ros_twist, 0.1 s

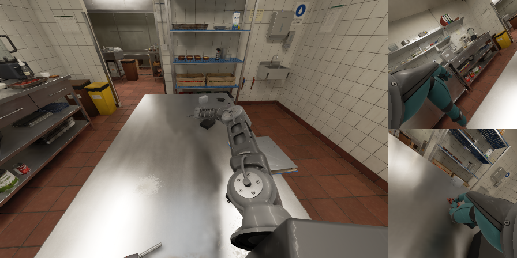R 193 -1013 750, -4 -31 -95, -10 -94 31, 0, tips 33 78 94, 28 111 121, 5 40 64, -10 37 59. L 569 240 924, 47 -17 -87, -80 32 -50, 96, tips 15 12 123, 22 -106 124, 4 -106 125, -12 -107 122. Base. Head -85 37. Camera 168 -87 1341, 7 -80 -60, -100 -9 0

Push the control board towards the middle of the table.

right_twist: {linear: {x: 0.059, y: 0.078, z: 0.001}, angular: {x: 0.00, y: 0.00, z: 0.00}}
right_gripper: {position: 0.000}
right_thumb: {thumb_x: 0.000, thumb_y: 0.000, thumb_z: 0.000}
right_index: {index_x: 0.000, index_y: 0.000, index_z: 0.000}
right_middle: {middle_x: 0.000, middle_y: 0.000, middle_z: 0.000}
right_ring: {ring_x: 0.000, ring_y: 0.000, ring_z: 0.000}
left_twist: {linear: {x: 0.000, y: 0.000, z: 0.000}, angular: {x: 0.00, y: 0.00, z: 0.00}}
left_gripper: {position: 0.096}
left_thumb: {thumb_x: 0.000, thumb_y: 0.000, thumb_z: 0.000}
left_index: {index_x: 0.000, index_y: 0.000, index_z: 0.000}
left_middle: {middle_x: 0.000, middle_y: 0.000, middle_z: 0.000}
left_ring: {ring_x: 0.000, ring_y: 0.000, ring_z: 0.000}
cmd_vel: {linear: {x: 0.000, y: 0.000}, angular: {z: 0.00}}
head: {pan: 0.00, tilt: 0.00}
